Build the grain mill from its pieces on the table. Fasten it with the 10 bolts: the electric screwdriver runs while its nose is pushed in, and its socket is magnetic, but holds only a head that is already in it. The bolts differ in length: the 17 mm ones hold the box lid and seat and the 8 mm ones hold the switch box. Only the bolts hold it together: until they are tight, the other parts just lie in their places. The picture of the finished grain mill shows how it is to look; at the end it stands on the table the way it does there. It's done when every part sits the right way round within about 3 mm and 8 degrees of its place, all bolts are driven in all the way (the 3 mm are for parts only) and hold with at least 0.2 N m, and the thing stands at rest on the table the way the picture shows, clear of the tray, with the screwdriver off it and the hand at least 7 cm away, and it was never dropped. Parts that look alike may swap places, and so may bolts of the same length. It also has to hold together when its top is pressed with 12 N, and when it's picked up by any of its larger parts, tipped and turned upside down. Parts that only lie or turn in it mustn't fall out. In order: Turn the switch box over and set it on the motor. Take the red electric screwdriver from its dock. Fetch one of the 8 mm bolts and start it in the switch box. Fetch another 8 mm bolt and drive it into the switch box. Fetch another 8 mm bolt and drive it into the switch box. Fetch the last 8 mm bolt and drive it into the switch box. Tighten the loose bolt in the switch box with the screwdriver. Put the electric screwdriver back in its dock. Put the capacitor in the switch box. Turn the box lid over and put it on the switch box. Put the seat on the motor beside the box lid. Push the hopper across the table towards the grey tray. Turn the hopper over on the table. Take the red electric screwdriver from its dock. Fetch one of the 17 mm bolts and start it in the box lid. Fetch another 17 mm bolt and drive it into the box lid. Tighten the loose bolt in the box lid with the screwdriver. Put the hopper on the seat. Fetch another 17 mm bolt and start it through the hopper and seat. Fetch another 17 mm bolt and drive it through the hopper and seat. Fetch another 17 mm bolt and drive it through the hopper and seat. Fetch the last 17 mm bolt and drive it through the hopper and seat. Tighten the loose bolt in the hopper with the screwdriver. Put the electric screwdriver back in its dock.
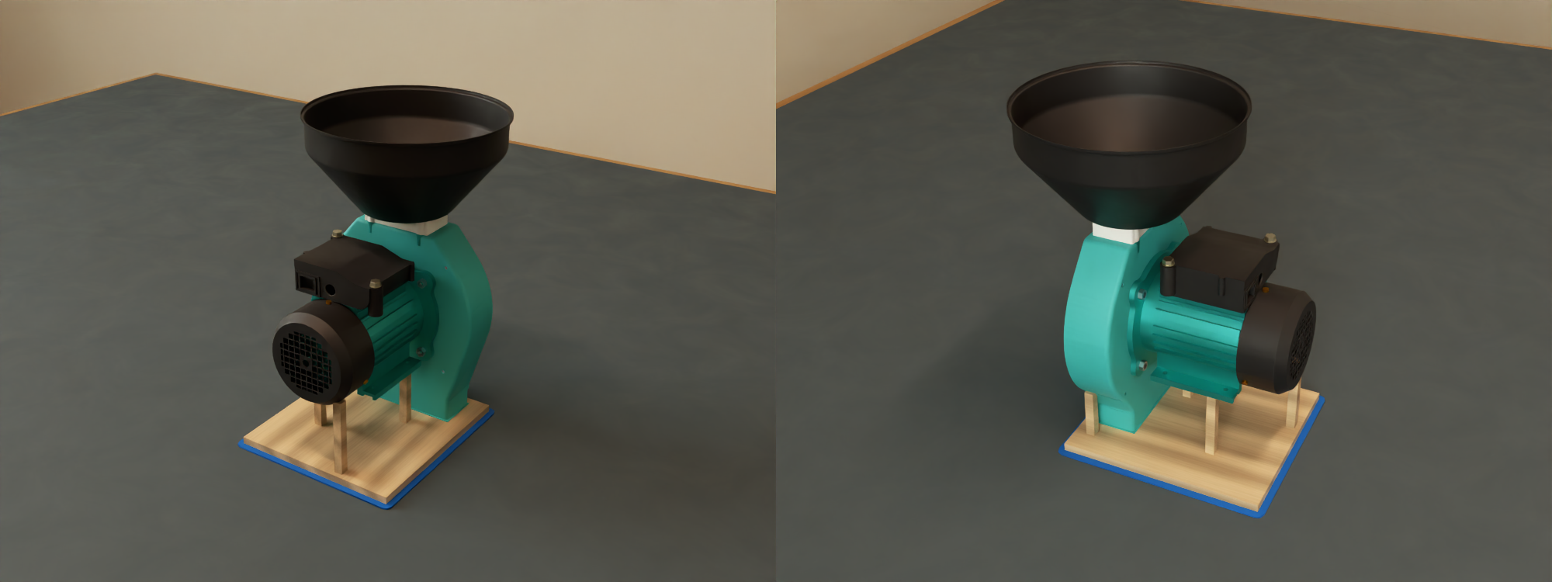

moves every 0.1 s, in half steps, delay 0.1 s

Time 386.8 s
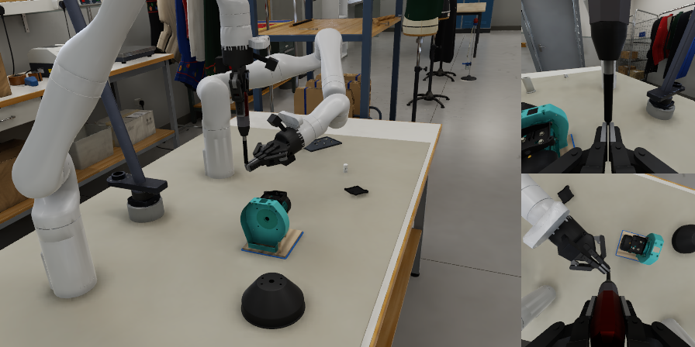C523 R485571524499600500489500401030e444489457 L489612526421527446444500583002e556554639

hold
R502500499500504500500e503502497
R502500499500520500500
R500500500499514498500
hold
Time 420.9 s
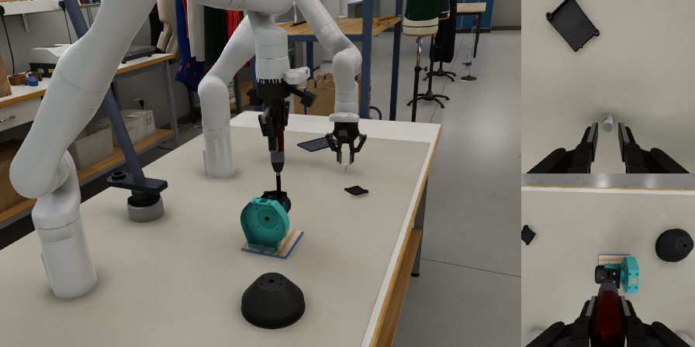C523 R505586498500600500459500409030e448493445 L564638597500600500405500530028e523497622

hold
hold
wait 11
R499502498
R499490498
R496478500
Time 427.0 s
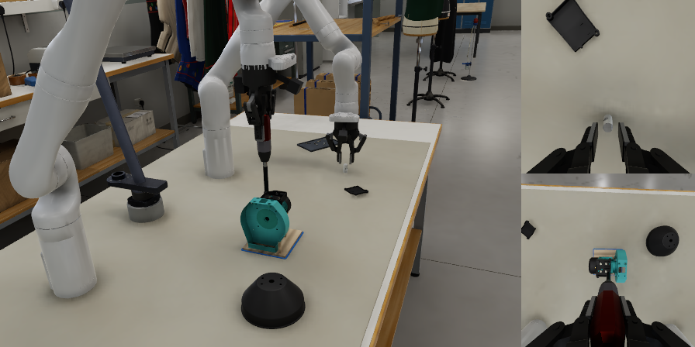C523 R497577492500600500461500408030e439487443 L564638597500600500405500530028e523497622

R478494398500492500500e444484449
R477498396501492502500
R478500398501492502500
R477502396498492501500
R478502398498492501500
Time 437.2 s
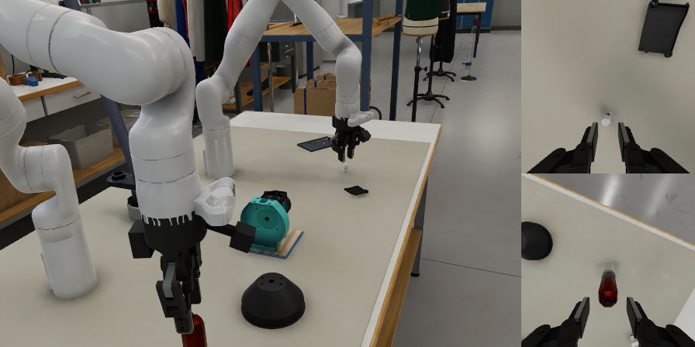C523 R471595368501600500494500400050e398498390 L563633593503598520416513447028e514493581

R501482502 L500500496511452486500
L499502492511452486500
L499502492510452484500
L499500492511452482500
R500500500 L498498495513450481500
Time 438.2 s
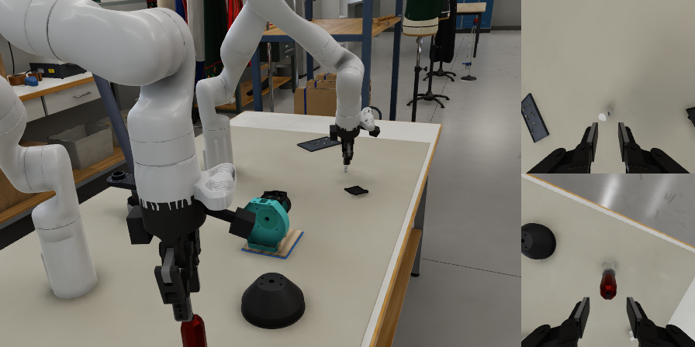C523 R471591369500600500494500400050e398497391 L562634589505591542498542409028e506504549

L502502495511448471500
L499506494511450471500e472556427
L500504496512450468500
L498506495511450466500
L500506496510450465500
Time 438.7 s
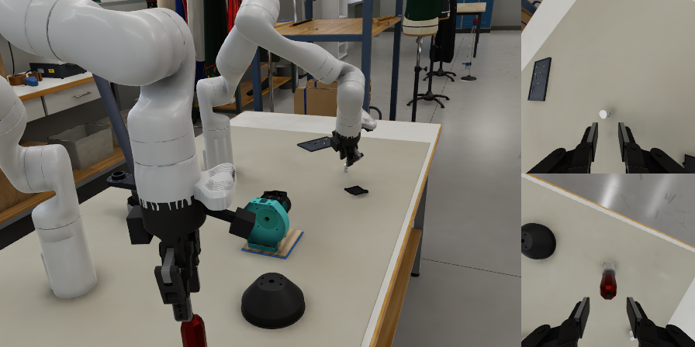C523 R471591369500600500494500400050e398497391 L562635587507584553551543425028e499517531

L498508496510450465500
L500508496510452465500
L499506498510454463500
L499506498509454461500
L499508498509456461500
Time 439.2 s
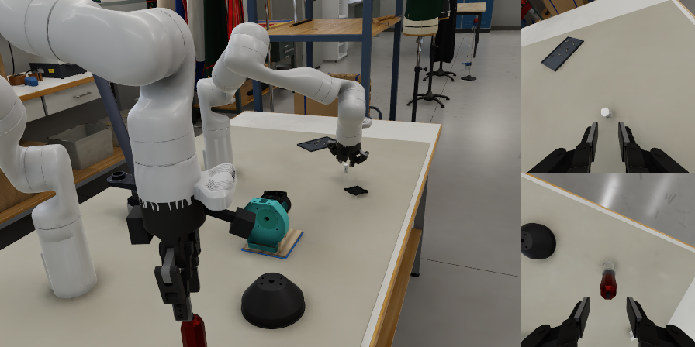C523 R471591369500600500494500400050e398497391 L562637585508577563589523460028e492535517

L501510502508462464500
L501512506507470471500
L501516513504482485500
L499516513502494495500
hold
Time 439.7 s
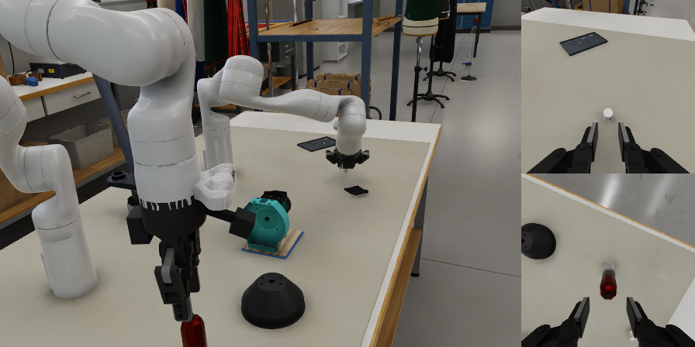C523 R471591369500600500494500400050e398497391 L563640587509571570599501487028e487551509

L499504503500500500500
hold
hold
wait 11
L501500502
L502510510
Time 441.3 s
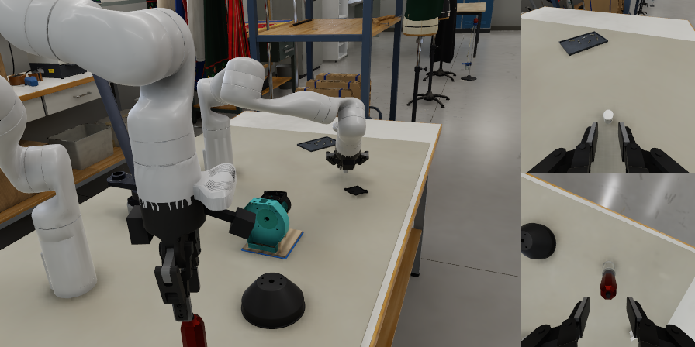C523 R471591369500600500494500400050e398497391 L563641587509571570599501487028e488552509

L503518521
L502522523
L503518516
L503510507
hold
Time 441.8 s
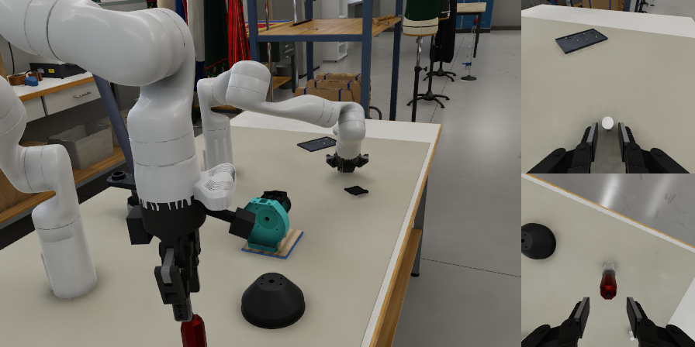C523 R471591369500600500494500400050e397497391 L563646592509571570599501487028e491554510

L500500500
L500500500500500500472
hold
hold
hold
hold
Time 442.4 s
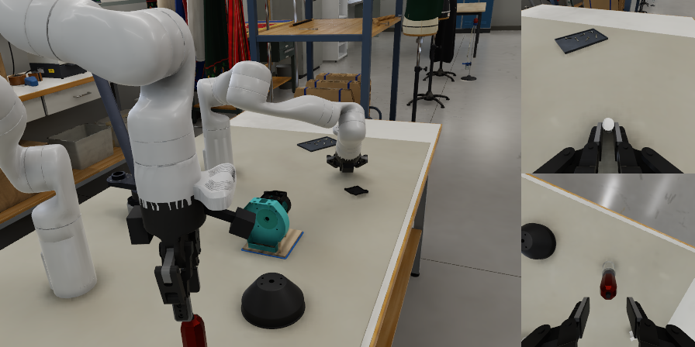C523 R471591369500600500494500400050e398497391 L563646592509571570599501487014e491554510

hold
L500498500
L500486500
L498472501
L497460499
L497458499
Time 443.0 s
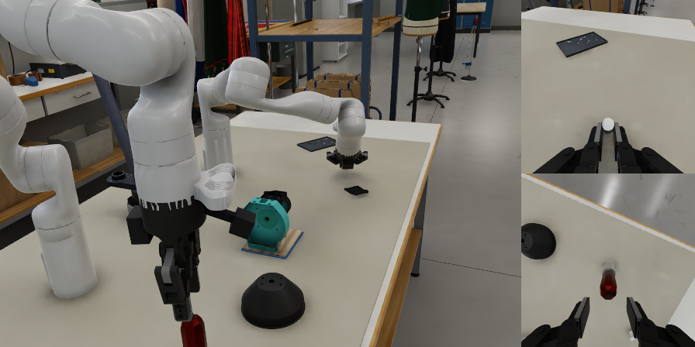C523 R471591369500600500494500400050e398497391 L563642592509571570599501487014e491552510

L502464499
L503474501
hold
L500496500
hold
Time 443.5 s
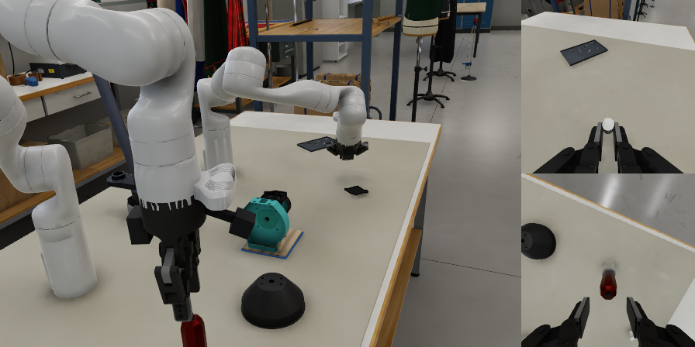C523 R471591369500600500494500400050e398497391 L563635592509571570599501487014e489547511

L500500500
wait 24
R501498502 L499500498
R503490507502496499500 L496494486496506511500
R507480516505492498500 L492486473492514526500
R520478544514478492500 L487476457485522540500
R532484571524464485500 L483472448480528548500
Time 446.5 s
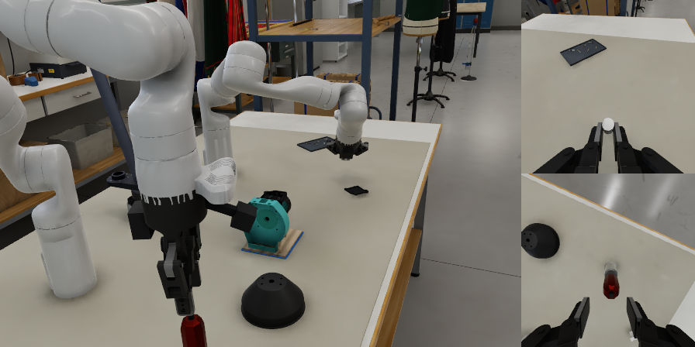C523 R472589370501600502497502400050e397497391 L562633589506573568598509482014e490542513

R540488589530456480500e485532461 L483466442475532551500e530416557
R542488593531454475486 L480466441473534552500
R544486598531454471500 L479468439470536551500
R543486599530454469500e489550450 L479468439469536549500
R542486602529456467500 L481466438469536547500
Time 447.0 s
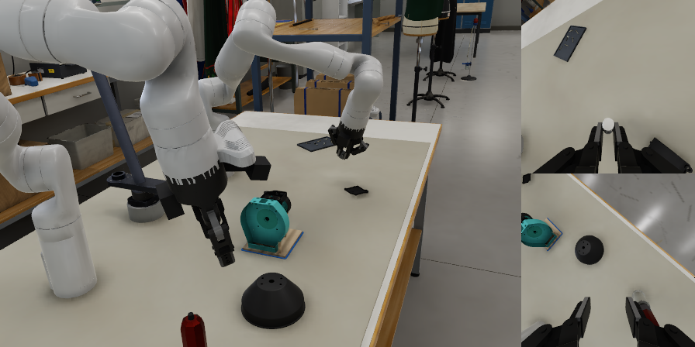C523 R483585395516594531541523412035e393507381 L556624573486586549572543445014e499518530

R542486602527458463500 L480466437466538546500
R542484602526460460500 L478468437462538543500
R541484600526460455500e500580443 L479468439461538540500
R541482600523462454500 L481466438458538539500
R541482600522466453500 L480466437457538537500
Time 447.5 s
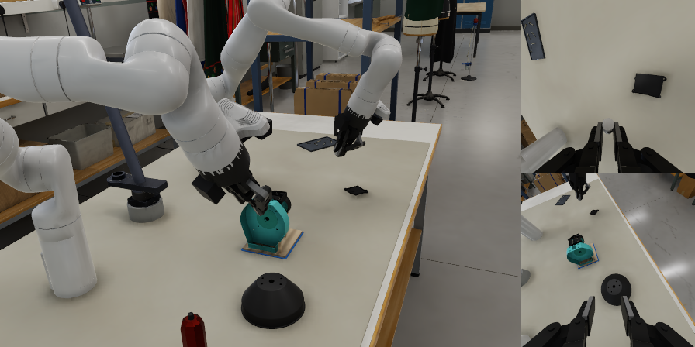C523 R494581421528576559578518440036e394524368 L551614557466589530528540413014e509510544

R542480604521468449500e523600450 L478468437455538536500
R543484601520470447500 L478470437454538534500
R542482602519474445500 L481468438450536531500
R541482600519476445500 L481468438450534529500
R543482599518480443500 L481468438449534528500
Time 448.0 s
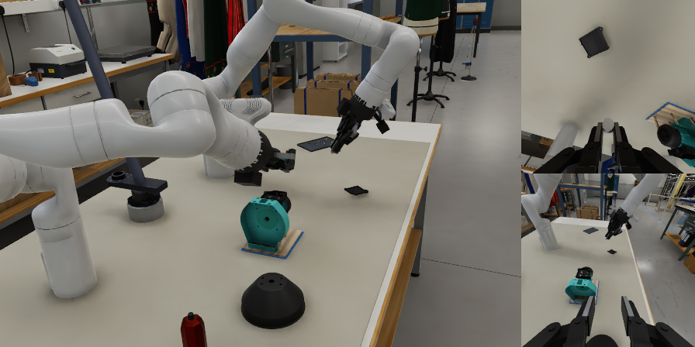C523 R504577445537551577592489463036e401544359 L546605543449585512491508401014e517510553

R544486597518484443500 L480470437446534527500
R539490586514488452500 L478470437443532524500e539520522
R533496573511492466500 L478468437442530522500
R525500555507498481500 L477468436441528520500
R517506538503500492500 L478468437440528518500
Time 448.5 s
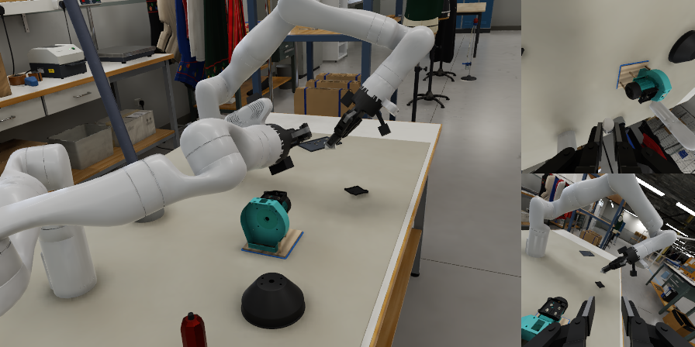C523 R514573468541523588584454473036e417571357 L542596527432573491464457417014e526513559

R511506519 L478468437439526516500
L480464437439524515500
L478466437438520513500
L479466439435518512500
R500500500 L480466437434516510500
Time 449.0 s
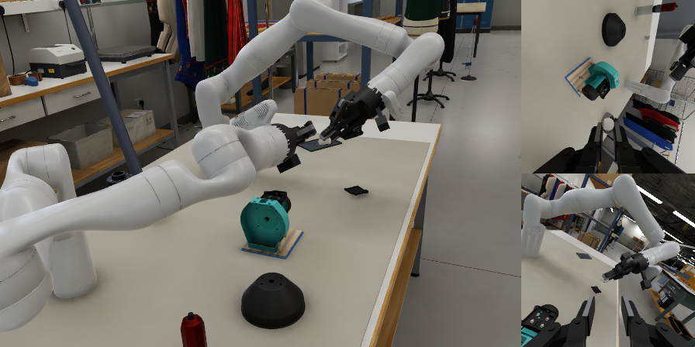C523 R517574473542521588583451472036e421573358 L536588512420554475457418463014e534519564

L482464436433514508500
L482464436435512507500
L481466438437508506500
L475476445447504504500
L471486456460502503500e510510507
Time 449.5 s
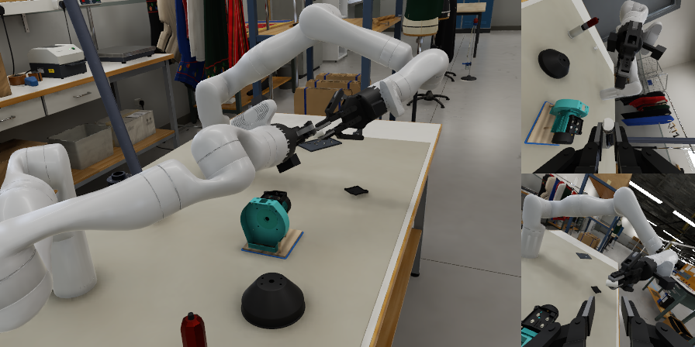C523 R517574473542521588583451472036e421573358 L531579495412529461461410521014e541527566

L468496468477500502500
L472504482492500501500
L483504492
hold
hold
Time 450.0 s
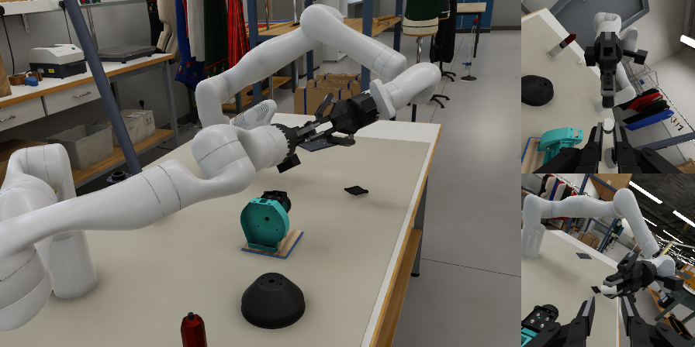C523 R517574473542521588583451472036e421573358 L525578488412520458463416539014e541527566

hold
hold
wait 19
R503502507
R508506518
R509508525
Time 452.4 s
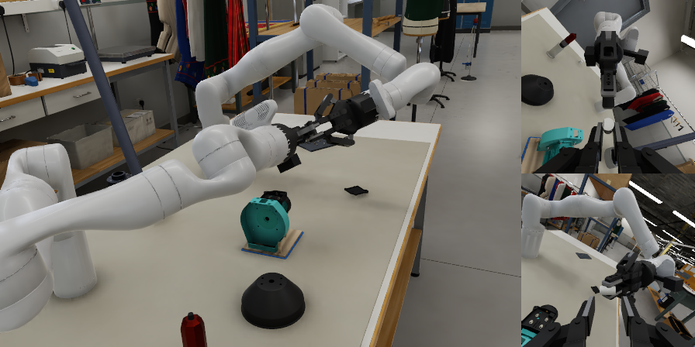C523 R517575474542521588583452472036e421573358 L525578488412520458462416538014e541527566

R510506522500502500500
R509506520
R508504518
R505504511
hold
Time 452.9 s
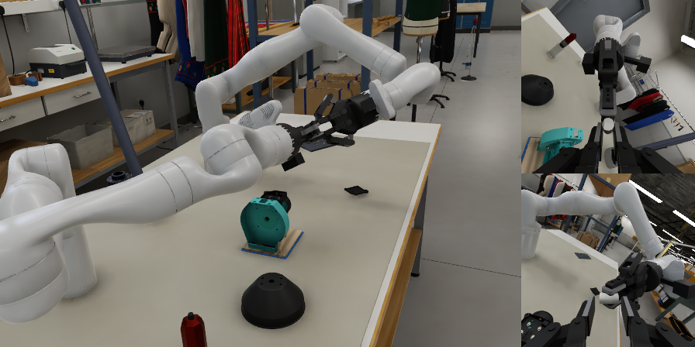C523 R519576480543521588583452471036e426571360 L525578488412520458463416538014e541527566

hold
R500500500
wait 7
R500500500500500500464
hold
hold
hold
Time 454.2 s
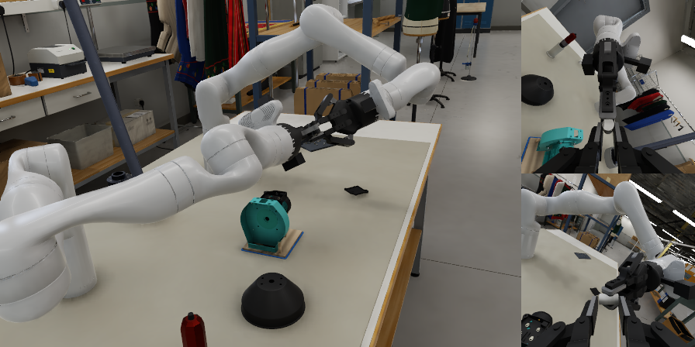C523 R520576479543520588582451471021e426571360 L524578488411520458463415538014e541527566

hold
hold
hold
hold
hold
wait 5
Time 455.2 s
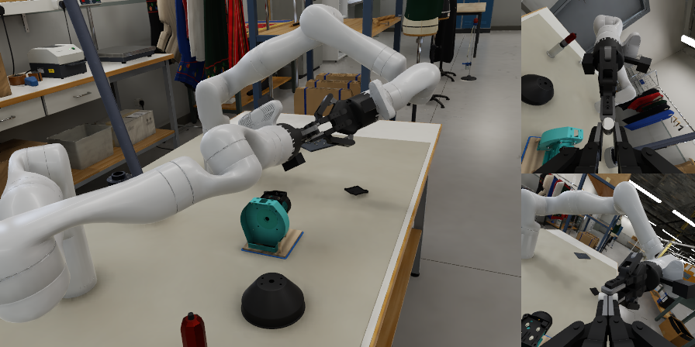C523 R520576479543521588583451471000e426571360 L525578488412520458463416538014e541527566

hold
R499500503500500500536
hold
R501500502
hold
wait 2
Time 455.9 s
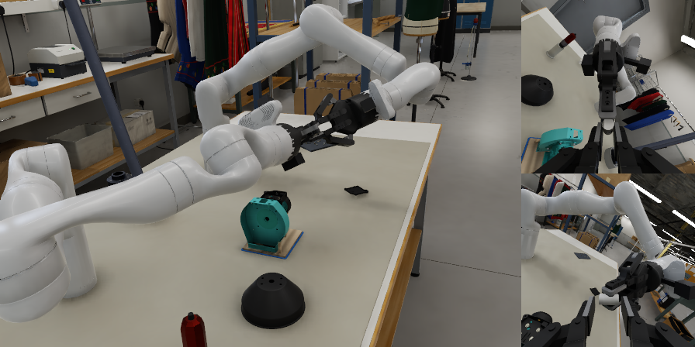C523 R520576480543521588583451471036e426571360 L524578488412520458463416538014e541527566

hold
L500500500
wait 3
R501500502
R501500502500500500464
R501500502
hold
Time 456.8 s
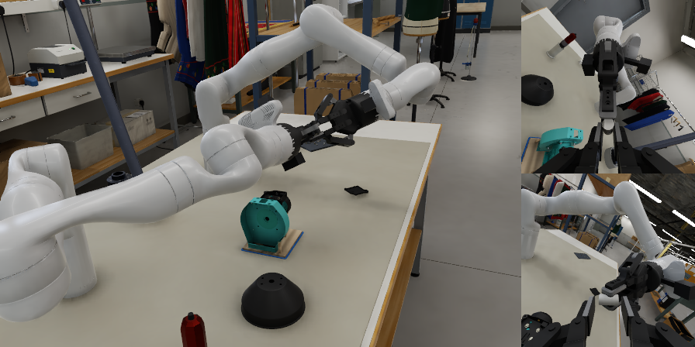C523 R520576480543521588583451471036e427571360 L525578488412520458463416538014e541527566

hold
hold
R492504512499496503500
hold
R500500500500500500500 L500500500500500500500
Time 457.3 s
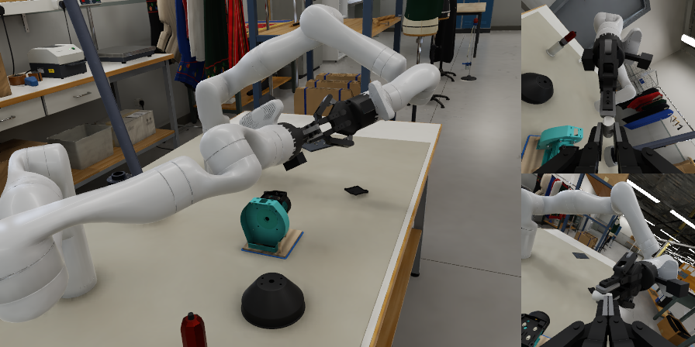C523 R521576479544520587582451470000e426571360 L524579489411520458463415538014e541527566

hold
hold
hold
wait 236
R500500500500500500536
R498500495 L500500500498496501500
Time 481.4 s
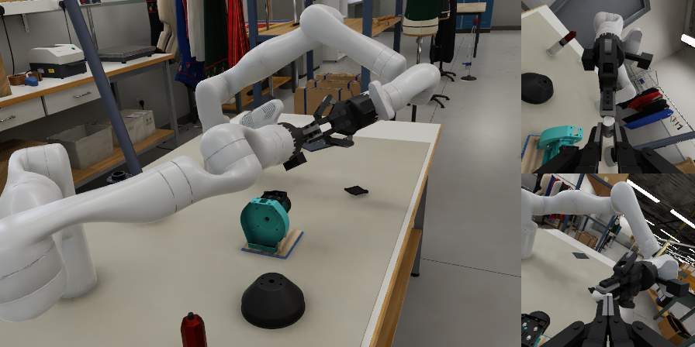C523 R521576479544520587582451470000e426571360 L524579489411520458463415538014e541527566

R492500486500500500538 L500500500497488503500
R486500484 L500502500494480505500
R483502492500498500500 L498504501491474509500
R488504499 L499502503490474511500
L500500504488476512500
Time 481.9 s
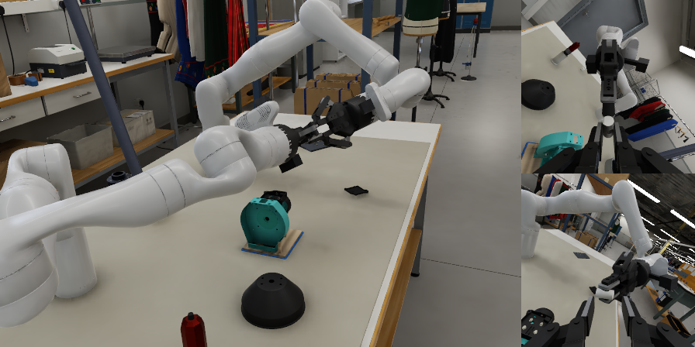C523 R518576476544520588582451470038e423572359 L524579488417515447462415537014e541523572

L499498503489480509500
R498500501 L501500502493486508500
L500500500495492504500
L500502500499498503500
hold
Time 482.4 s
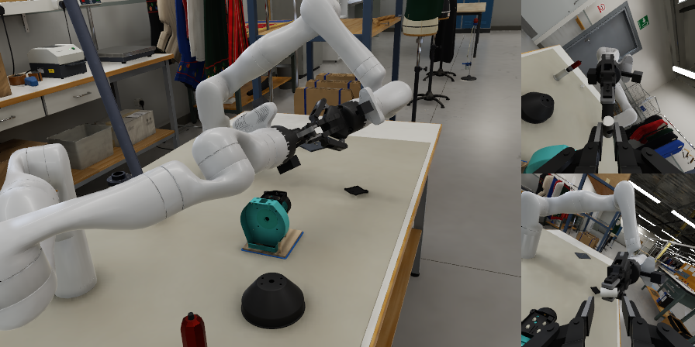C523 R517576476543520588582452470038e422572358 L523579489425504434462416538014e542521578

hold
hold
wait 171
R503500501
R505502506502502499500
R507504515
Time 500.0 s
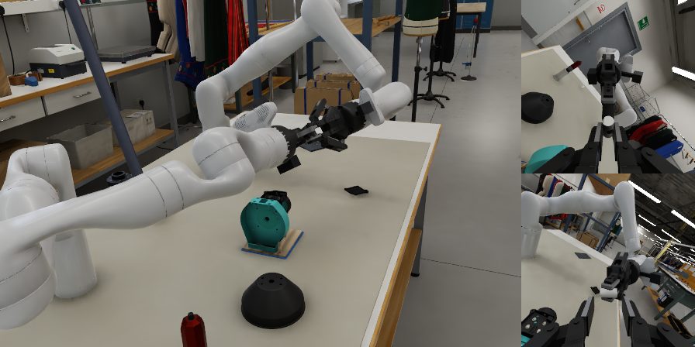C523 R517576476543520588582451471038e422572358 L523579489425503434463415538014e542521578

R507504516502502499500
R508502514
R508502512
R503502512
hold
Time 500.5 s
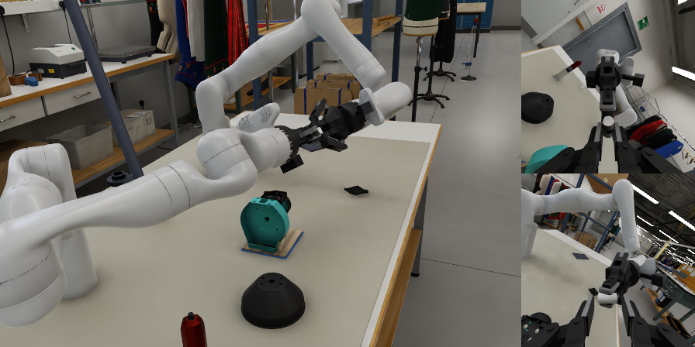C523 R519577480545519587582451469038e425572359 L523579489425503434463415538014e542521578

R501500502
R500500500500500500494
hold
hold
R500498500500500500504
hold
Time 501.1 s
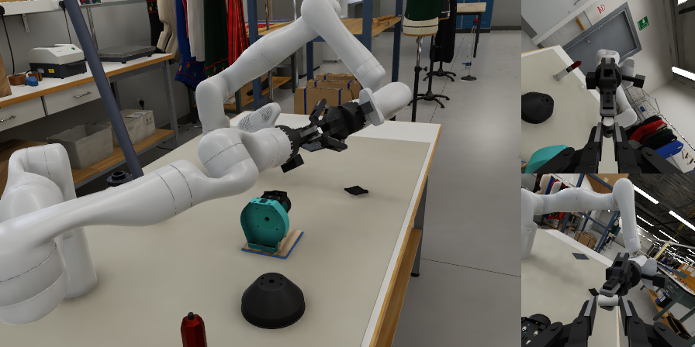C523 R520577481545519587582451469032e426572360 L523579489425503434463415538014e542521578

hold
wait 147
R501500502
hold
R501502502
hold
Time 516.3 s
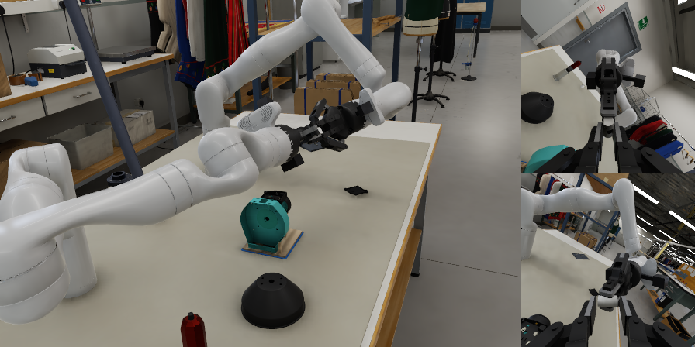C523 R520577481545519587582451469032e426572360 L523579489425503434463415538014e542521578

hold
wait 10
R500500500500500500491
hold
hold
hold
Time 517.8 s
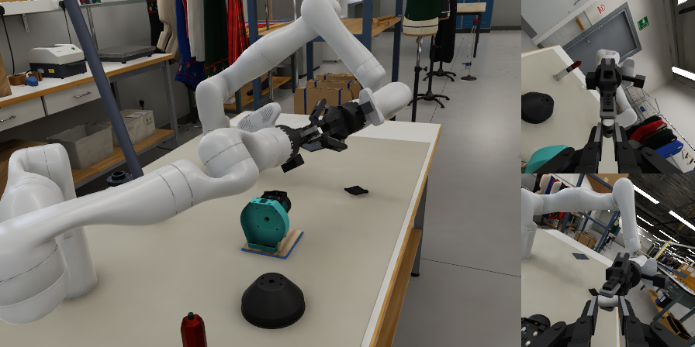C523 R520577481545519587582451469026e426572360 L523579489425503434463415538014e542521578

hold
R500500500500500500495
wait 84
R500500500500500500490
hold
hold
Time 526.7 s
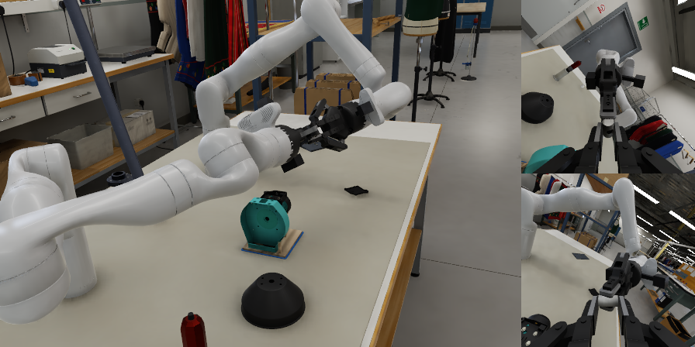C523 R520577481545519587582451469026e426572360 L523579489425503434463415538014e542521578

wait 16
L500500500500500500514
L500500500500500500512
hold
hold
hold
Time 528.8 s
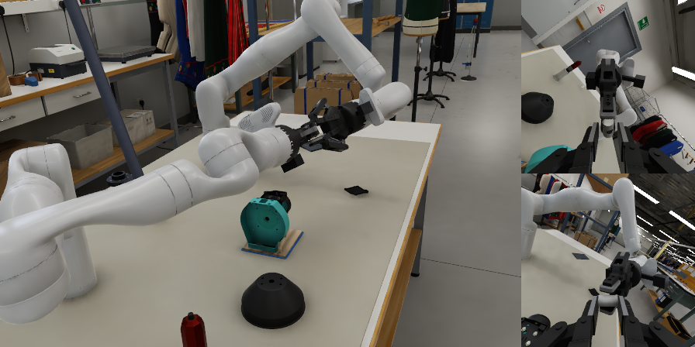C523 R520577481545519587582451469026e426572360 L523579489425503434463415538026e542521578

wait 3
R499498498 L501500502
R496496491 L512498512
R492496482 L523498522
R488498479497500503500 L539500533502500499500
R486504484493500508500 L543506542505500496500
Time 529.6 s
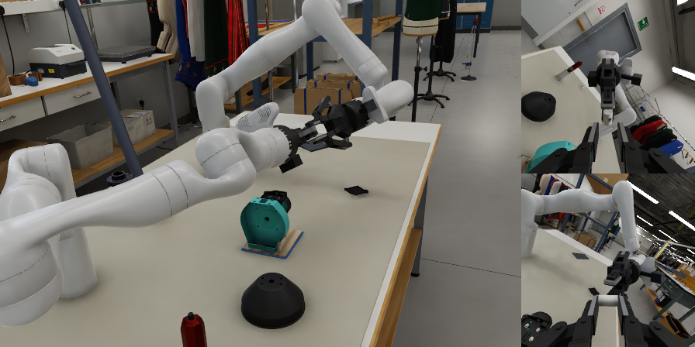C523 R519577479545519587582451469026e424572359 L527579492425504434463415538026e543521580

R484514498480502520500 L548524553514498487500
R482528513470504531500 L543542562525500478500
R480536520462506537500 L541556567535500471500
R480540518460508538500 L541566571542498466534
R479538516457510537500 L541570571544498462500e454446490
